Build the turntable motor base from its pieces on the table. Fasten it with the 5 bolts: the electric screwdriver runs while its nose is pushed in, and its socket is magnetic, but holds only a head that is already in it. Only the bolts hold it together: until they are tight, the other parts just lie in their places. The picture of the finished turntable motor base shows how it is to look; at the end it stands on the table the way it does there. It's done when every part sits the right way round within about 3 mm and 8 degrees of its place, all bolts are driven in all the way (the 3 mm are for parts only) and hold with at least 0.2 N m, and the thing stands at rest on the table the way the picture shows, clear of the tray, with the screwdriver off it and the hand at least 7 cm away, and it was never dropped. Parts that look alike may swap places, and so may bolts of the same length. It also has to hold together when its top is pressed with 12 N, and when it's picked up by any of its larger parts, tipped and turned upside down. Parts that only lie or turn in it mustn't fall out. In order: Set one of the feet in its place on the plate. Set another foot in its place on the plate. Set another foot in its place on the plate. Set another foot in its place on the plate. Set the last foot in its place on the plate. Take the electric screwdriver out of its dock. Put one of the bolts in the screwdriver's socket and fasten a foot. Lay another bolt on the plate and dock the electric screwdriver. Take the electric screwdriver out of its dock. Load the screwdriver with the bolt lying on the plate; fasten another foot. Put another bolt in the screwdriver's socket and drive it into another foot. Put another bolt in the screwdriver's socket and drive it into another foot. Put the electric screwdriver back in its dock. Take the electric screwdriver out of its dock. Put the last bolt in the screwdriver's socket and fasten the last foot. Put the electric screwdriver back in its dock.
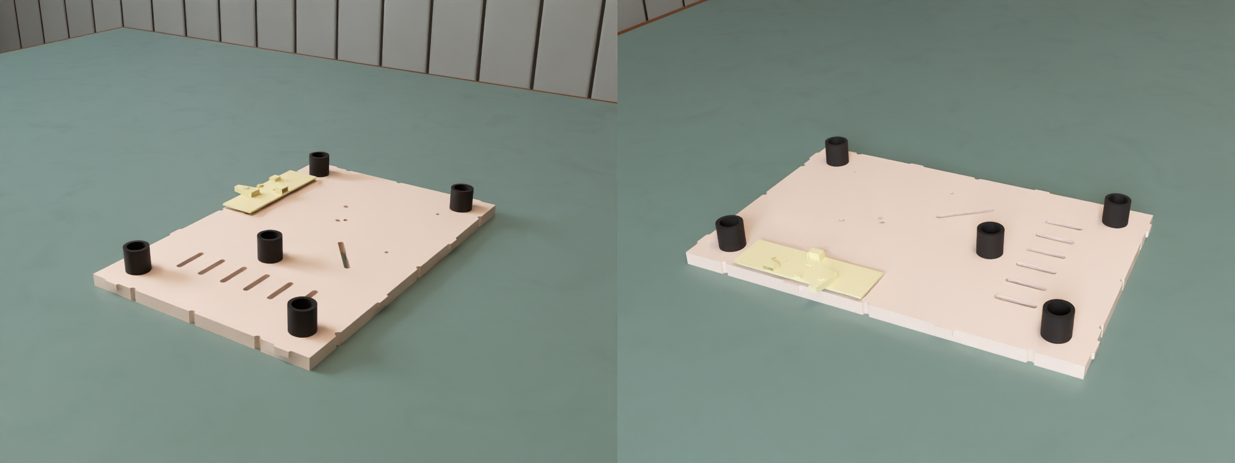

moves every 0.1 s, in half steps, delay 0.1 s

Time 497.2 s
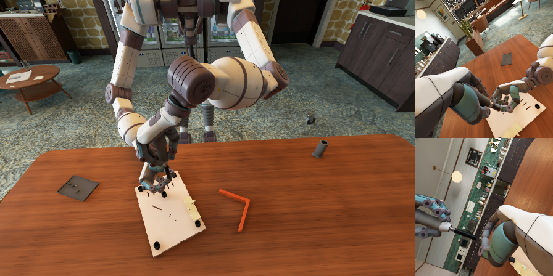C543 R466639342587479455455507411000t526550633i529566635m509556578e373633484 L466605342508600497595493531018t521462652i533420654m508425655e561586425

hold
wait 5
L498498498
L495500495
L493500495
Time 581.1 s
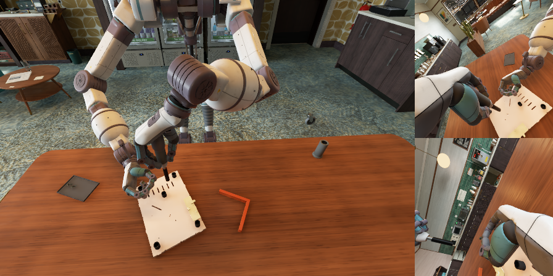C543 R449650345593486467470518406000t524551633i528565635m509554586e348611472 L466603339507600494595495531018t521462652i534420654m508426654e554591425

R562468485483486494500
R555462490492492497500
R538464495
R524472499
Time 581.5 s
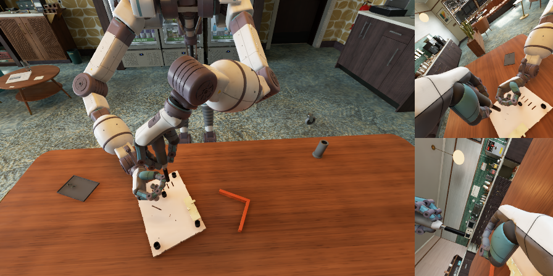C543 R462645342595478479480507402000t524551633i528565635m509554586e355609461 L466603338507600495595495531018t521462652i534420654m508426654e554591425

R512486498
R506496499
hold
hold
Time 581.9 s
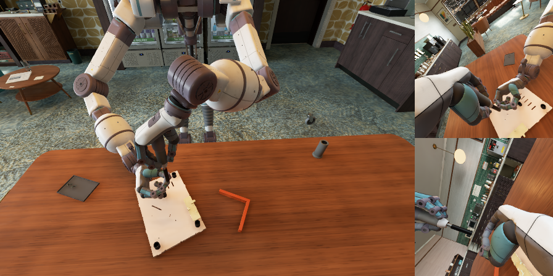C543 R465641342596479480481507402000t524551633i528565635m509554586e356610461 L466603338507600494595495531018t521462652i534420654m508426654e554591425

hold
hold
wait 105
Li496524491
hold
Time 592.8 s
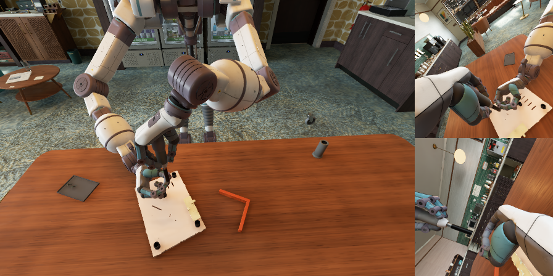C543 R465641342596479480481507402000t524551633i528565635m509554586e356610461 L466603338507600494595495531018t521462652i533420654m508426654e554591425

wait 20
Li497524491
hold
hold
hold
hold
hold
hold
hold
hold
Lt505468487
hold
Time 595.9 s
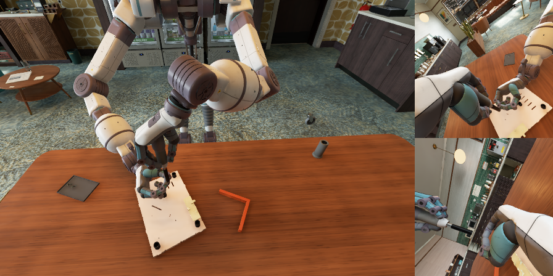C543 R465641342596479480481507402000t524551633i528565635m509554586e356610461 L466603338507600494595495531018t521462652i532420654m508426654e554591425

Li498523491
hold
hold
hold
